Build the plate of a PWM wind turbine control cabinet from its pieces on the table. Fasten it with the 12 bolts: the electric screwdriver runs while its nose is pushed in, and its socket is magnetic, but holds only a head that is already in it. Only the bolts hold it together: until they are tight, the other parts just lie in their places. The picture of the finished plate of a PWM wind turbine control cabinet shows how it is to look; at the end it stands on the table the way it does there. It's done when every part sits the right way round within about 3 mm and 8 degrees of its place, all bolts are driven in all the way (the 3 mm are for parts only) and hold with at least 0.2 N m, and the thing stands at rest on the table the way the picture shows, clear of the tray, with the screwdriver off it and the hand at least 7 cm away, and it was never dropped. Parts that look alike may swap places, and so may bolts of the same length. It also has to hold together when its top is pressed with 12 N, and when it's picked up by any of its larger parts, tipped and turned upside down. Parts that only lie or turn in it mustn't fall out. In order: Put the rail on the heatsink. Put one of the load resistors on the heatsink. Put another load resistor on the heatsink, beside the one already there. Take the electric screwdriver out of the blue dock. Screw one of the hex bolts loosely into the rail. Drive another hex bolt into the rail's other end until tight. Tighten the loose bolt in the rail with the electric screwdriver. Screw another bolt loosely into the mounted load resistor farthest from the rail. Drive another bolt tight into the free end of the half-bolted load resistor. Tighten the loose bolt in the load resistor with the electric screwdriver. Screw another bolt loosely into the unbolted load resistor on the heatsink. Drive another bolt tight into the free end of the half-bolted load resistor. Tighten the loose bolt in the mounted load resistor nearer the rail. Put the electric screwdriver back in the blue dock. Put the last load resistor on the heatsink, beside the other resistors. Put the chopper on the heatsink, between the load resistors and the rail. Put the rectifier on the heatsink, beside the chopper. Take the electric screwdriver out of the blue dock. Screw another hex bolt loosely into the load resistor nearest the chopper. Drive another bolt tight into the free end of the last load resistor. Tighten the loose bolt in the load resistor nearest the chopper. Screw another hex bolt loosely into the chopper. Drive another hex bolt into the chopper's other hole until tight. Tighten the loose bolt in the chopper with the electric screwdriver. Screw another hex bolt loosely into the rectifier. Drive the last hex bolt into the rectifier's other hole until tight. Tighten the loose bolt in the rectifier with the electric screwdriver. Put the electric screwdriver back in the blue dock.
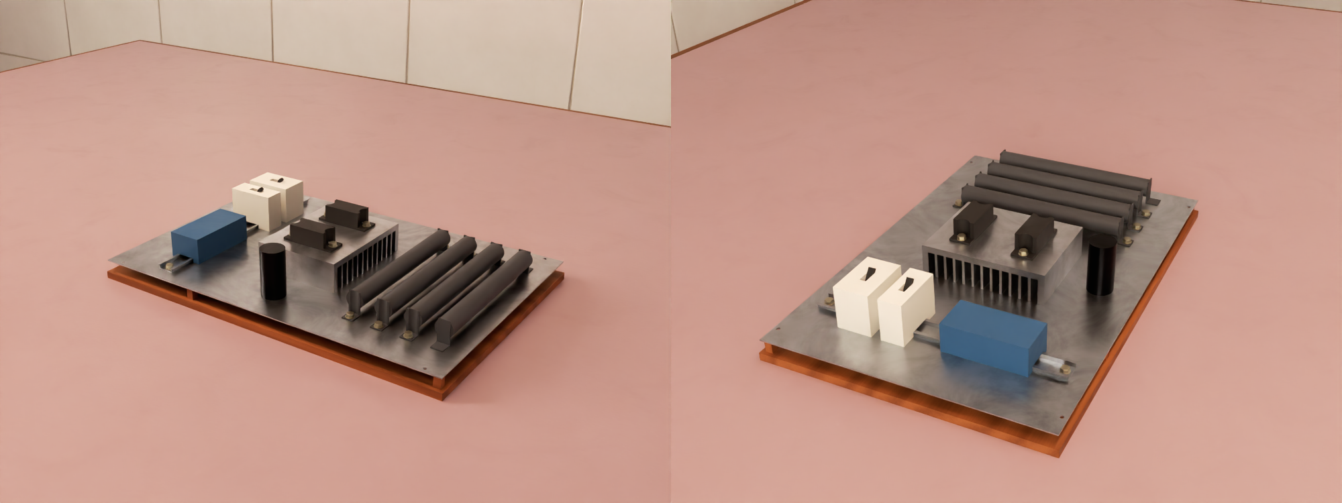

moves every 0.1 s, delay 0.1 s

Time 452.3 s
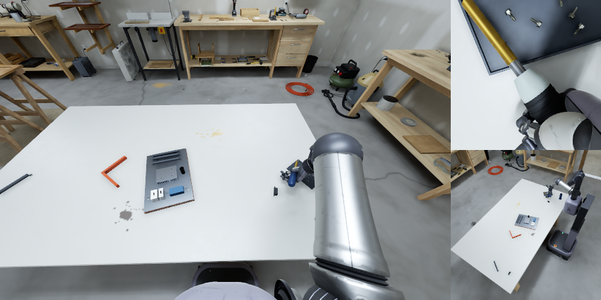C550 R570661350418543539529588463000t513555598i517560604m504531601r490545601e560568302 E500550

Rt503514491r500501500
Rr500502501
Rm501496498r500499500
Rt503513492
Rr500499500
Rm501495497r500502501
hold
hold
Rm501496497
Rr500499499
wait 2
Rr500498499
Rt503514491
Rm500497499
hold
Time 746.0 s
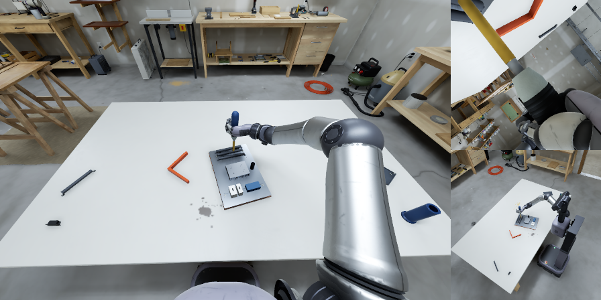C550 R509616384461508592409515460000t514555598i518560605m504532602r489544600e560557300 E500550

Rt501512493 B501434501
B502432501
B502430501
Rt501513492 B502429501
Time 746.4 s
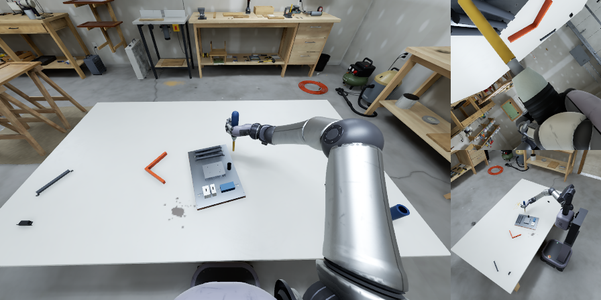C550 R509616384461507592409514460000t514554599i518560605m504532602r489544600e560557300 E500550

B501430501
Rr501499499 B501432501
B502434501
B502437501
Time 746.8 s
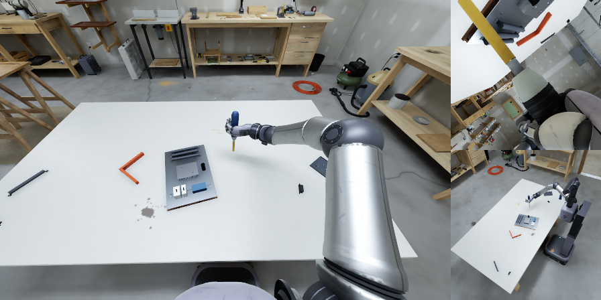C550 R509616384461507592409514460000t514555598i518560605m504532602r490544600e559557300 E500550

Rr500499499 B501442501
B501447501
B501453501
B501460501
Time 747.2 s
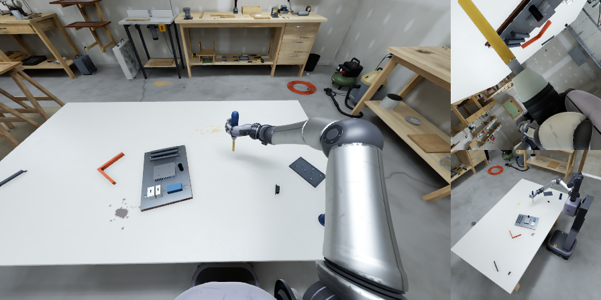C550 R508616384461507592409514460000t514555598i518560605m504532602r490542599e559557300 E500550

Rr500501501 B501467501
B500475500
B500483500
Rr500499500 B500491500
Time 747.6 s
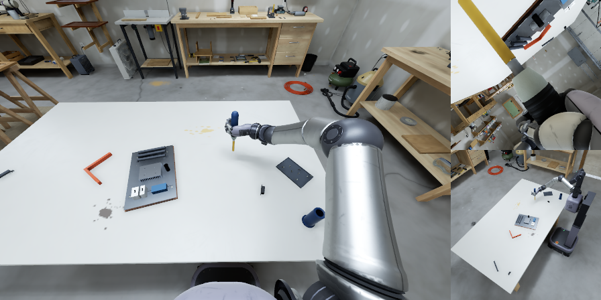C550 R508616384461507592409514460000t514555598i518560605m504532602r490543600e559557300 E500550

hold
hold
hold
hold
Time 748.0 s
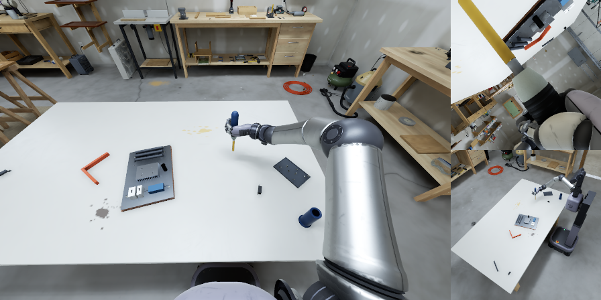C550 R508616384461507592409515460000t514555598i518560605m504532602r490542600e559557300 E500550

Rr500501500
hold
hold
Rr500499500
hold
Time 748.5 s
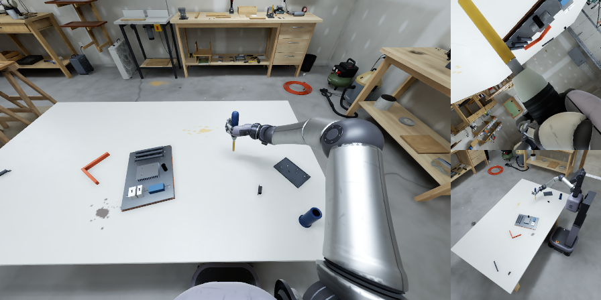C550 R509616384461507592409514460000t514555598i518560605m504532602r490543600e560557300 E500550

hold
hold
Rr500501500
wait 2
Rr500499500
R500498498
R503499497499501499500
R511501492498502498500
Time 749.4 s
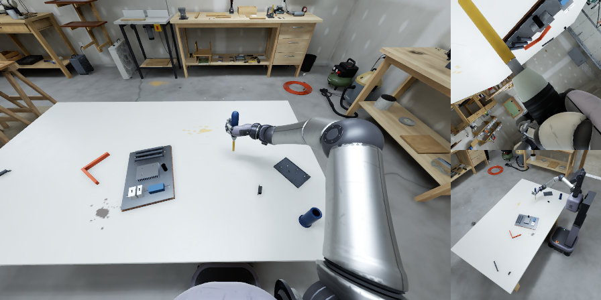C550 R509616384461507592409514460000t514555598i518560605m504532602r490543600e560557300 E500550

R521503486496503496500r500501500
R534505479494504494500
R544507473493506493500
R552509469492507492500r500499500
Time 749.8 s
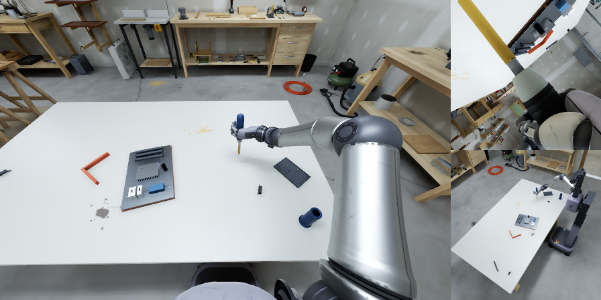C550 R517617380465513593409517463000t514555598i518560605m504532602r490544600e563554297 E500550

R555510467491507491500
R557511467490507491500
R557511466490508491500e522481477
R557511466490508491500r500501500
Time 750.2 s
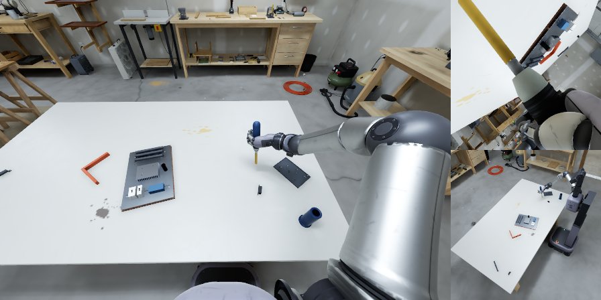C550 R534621370474524593408522468000t514555598i518560605m504532602r490543600e570547291 E500550

R556510466490508491500
R557511467490508491500
R556511468490508490500r500499500
R556511469490508490500
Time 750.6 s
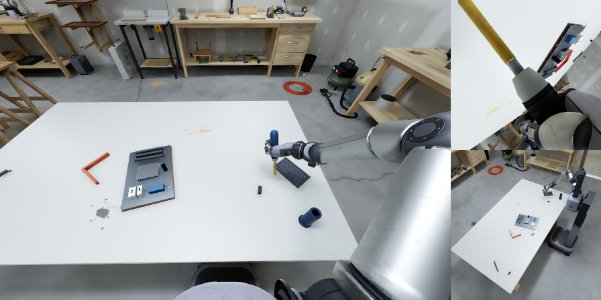C550 R553626359485536592408528474000t514555598i518560605m504532602r490544600e576541284 E500550

R554510471491507491500
R547507475492506492500
R538505479493505494500r500501500
R524503485
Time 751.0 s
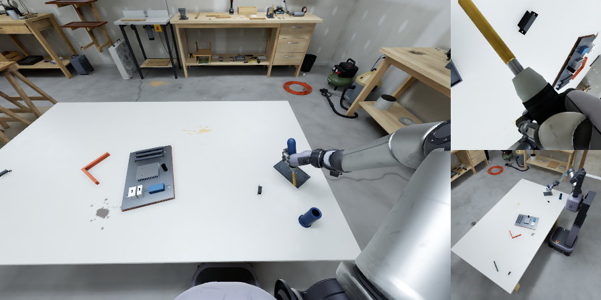C550 R570629351495545589409534478000t514555598i518560605m504532602r490543600e577538280 E500550

R513501491e504499495
Rr500498499
R502499498499501499500
hold
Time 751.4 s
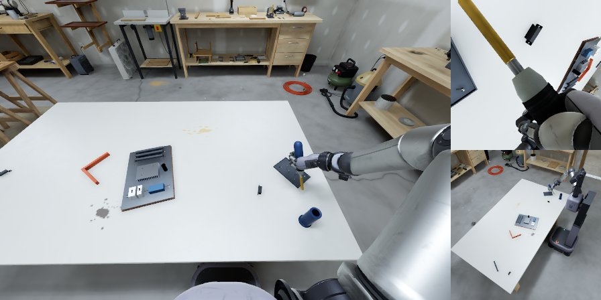C550 R575630348498548588409536479000t514555598i518560605m504532602r490543600e578537278 E500550

hold
Rm500497499r500501501
hold
hold
Rm500497498r500501500
hold
hold
Rr500498499
Ri499493499
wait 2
